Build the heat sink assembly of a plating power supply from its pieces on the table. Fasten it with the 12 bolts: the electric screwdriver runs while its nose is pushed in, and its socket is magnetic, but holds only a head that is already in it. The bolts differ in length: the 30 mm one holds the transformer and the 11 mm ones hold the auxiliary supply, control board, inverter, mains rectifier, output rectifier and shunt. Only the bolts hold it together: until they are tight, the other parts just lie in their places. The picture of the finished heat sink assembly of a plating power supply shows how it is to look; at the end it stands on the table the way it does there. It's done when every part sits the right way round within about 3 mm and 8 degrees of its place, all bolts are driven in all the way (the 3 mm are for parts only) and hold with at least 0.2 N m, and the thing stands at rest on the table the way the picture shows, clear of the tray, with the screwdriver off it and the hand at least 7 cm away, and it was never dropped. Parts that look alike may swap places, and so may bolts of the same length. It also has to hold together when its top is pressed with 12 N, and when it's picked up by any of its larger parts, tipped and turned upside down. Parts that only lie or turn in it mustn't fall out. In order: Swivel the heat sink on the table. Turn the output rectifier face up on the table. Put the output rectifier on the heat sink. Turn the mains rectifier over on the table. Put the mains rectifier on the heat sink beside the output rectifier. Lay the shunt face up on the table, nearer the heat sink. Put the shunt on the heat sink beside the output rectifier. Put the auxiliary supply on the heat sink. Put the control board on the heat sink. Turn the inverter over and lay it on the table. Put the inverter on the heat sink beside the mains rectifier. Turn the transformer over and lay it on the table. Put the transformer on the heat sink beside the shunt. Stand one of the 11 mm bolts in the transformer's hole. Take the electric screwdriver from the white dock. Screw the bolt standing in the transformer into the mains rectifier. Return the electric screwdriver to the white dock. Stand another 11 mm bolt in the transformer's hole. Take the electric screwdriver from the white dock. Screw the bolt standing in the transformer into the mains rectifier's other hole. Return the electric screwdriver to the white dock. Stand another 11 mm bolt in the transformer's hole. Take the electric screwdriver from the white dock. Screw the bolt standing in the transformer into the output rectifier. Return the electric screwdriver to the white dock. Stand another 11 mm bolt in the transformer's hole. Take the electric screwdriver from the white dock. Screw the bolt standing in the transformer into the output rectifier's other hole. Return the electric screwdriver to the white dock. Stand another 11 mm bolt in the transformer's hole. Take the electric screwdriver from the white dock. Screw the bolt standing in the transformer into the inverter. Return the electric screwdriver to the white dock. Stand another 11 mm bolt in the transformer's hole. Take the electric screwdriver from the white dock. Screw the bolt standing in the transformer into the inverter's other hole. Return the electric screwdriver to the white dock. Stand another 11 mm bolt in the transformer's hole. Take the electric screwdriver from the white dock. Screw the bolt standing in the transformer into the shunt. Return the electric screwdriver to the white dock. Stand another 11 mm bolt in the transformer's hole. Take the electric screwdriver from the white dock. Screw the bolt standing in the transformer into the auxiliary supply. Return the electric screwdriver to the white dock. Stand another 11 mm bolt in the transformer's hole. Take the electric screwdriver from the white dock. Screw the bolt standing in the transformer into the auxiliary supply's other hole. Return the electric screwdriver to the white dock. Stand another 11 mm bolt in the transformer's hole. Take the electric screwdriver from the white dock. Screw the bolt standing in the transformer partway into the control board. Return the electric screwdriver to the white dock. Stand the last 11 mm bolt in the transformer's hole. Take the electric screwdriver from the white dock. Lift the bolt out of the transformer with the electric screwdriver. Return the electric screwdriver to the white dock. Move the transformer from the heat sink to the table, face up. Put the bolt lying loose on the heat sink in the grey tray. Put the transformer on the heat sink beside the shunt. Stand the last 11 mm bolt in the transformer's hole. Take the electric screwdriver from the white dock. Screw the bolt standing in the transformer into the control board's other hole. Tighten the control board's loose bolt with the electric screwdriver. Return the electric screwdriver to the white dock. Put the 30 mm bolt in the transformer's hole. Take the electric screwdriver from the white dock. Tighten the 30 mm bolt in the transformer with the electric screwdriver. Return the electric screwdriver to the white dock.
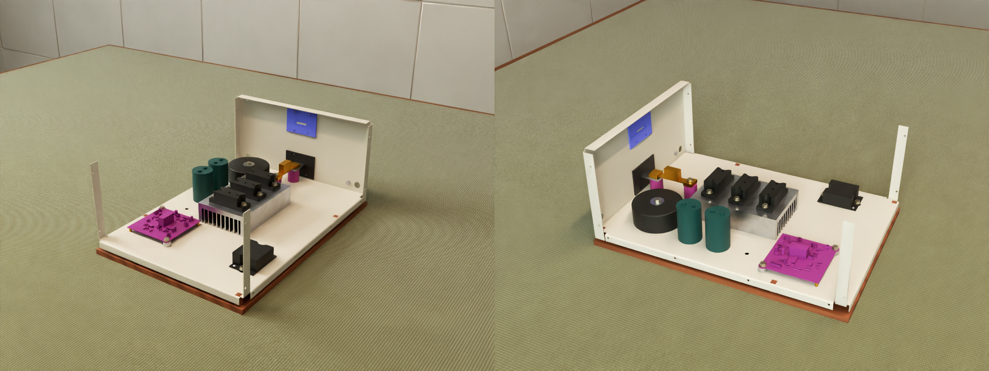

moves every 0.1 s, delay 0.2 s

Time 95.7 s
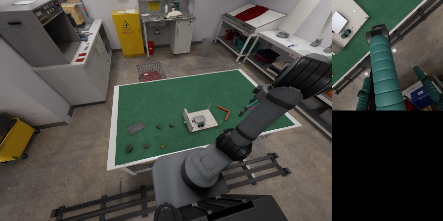C553 R632641352499600500598501522128e592546314

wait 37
R500501500
R500504500
R500510500e500510500
R500516500e499519499
R500521500e499524499
R500525500e500526500
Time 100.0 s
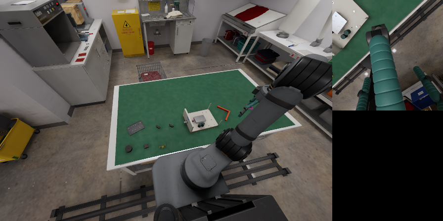C553 R632642352499600500598501522128e593546315

R500529500e500530500
R500532500e499534499
R500534500e498539499
R500534500e496543498
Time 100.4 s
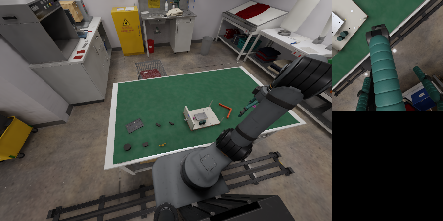C553 R632642352499600500598501522128e593547315

R500533500e493547497
R500531500e491549497
R499528500e489549496
R500524499e488547496
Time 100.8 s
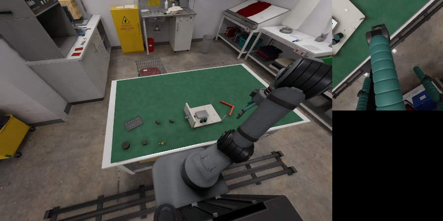C553 R632648352500600500598501522128e595547315

R500519499e486544496
R500513500e487538496
R500506500e488531496
R500502500e490522497
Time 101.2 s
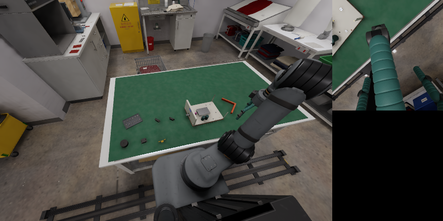C553 R632649352499600500598501522128e595549315

Re494514499
hold
hold
hold
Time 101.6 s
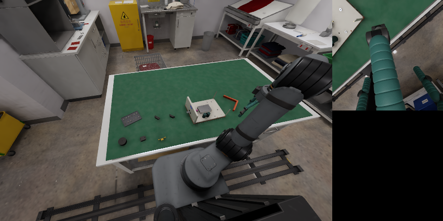C553 R632641352499600500598500522128e593546314

hold
R500500500500500500476
R497501502500499500500
R493502506500498500500
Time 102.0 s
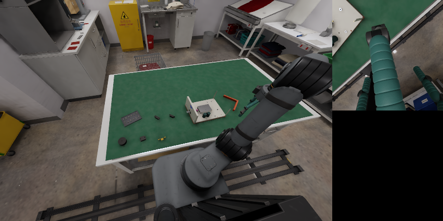C553 R632641352499600500598501522128e593546314

R486504513500495500500
R478506519500492500500
R470508524500490500500
R465509528500489500500
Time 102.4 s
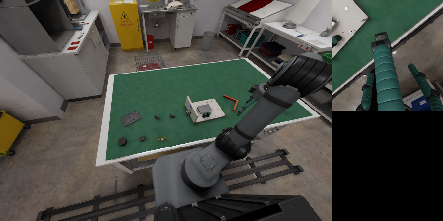C553 R628642356499600500596501527104e591546316

R462509529500489500500
R462509530500488500500
R463509531500488500500
R464509531500488500500
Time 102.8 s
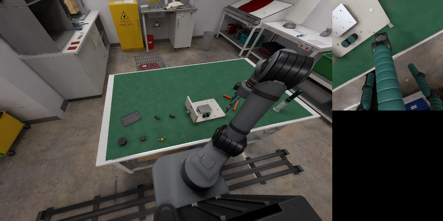C553 R612646368500600500590501543104e585546323

R465509531500488500500
R465509530501488500500
R467509528501489501500
R470508525500490501500
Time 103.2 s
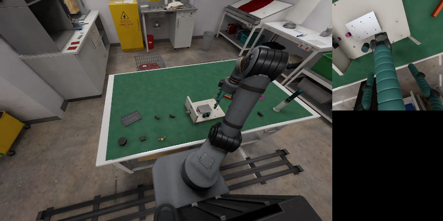C553 R597650381500600499581501559104e578548333

R477506520501492500500
R485504513501494500500
R492502506
hold
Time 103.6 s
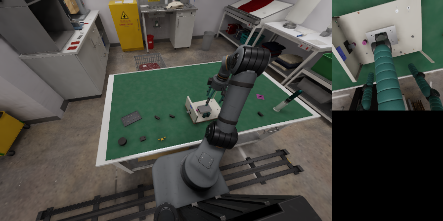C553 R585653391500600499572501569104e572550341

hold
hold
hold
hold
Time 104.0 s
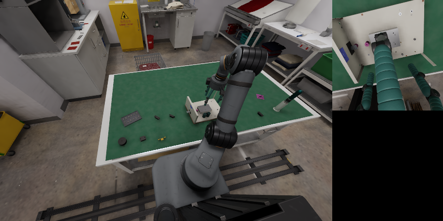C553 R583654392500600499571501571104e571551343

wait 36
R500503501
R500507501
R500514500
R501521500
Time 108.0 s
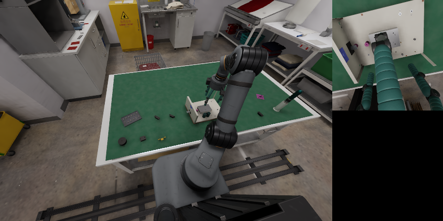C553 R583654392499600500571501570104e571551343

R501526501
R501527501
R501522501
R500515500
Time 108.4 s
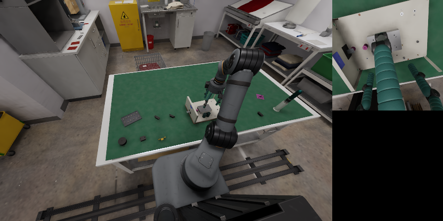C553 R584663393499600499571501570104e572554347

R500508500
R500502500
hold
hold
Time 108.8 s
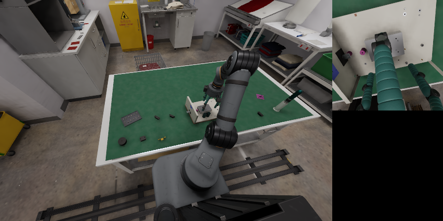C553 R584670393500600499571501570104e573557350

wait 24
R500501500
R500504500
R500508500
R499514500
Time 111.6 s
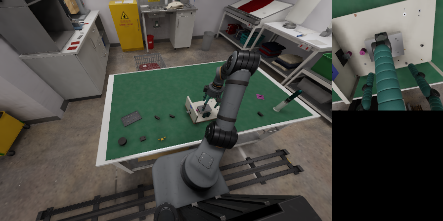C553 R584670393500600500571501570104e573557350

R499519500
R500521500
R500520500
R500516500
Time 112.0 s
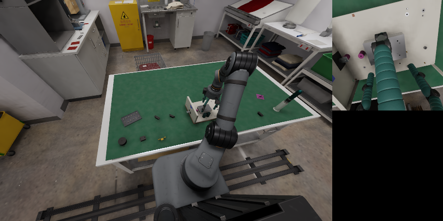C553 R584676393500600499571501570104e574560353

R500511500
R500507500
R500504500501500500460
R500502500500501500460
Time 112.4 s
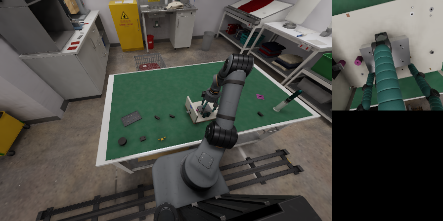C553 R584683393500600499571501570104e575564357

R500501500500500500460
R500501500500500500460
R500501499500500500490
R500501499500500500490
